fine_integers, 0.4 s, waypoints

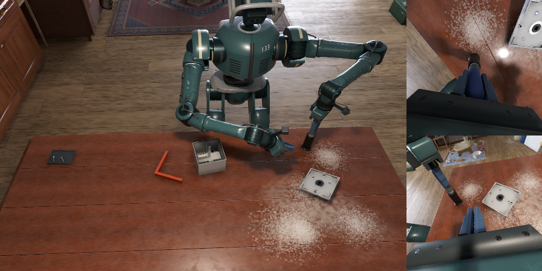R 480 129 176, -13 81 -57, 99 16 0, 4. L 352 278 156, 0 0 -100, 69 -72 0, 29. Base. Camera 1185 -261 1121, -64 3 -77, 6 100 -1
48036,12882,17631,-14862,-17488,-7755,356,35241,27805,15557,-29132,-11749,9,2908,0,0,0

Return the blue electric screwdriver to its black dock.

48050,12880,17622,-14846,-17502,-7738,678,35340,27794,15432,-29149,-11750,-50,4608,5,-11,-1
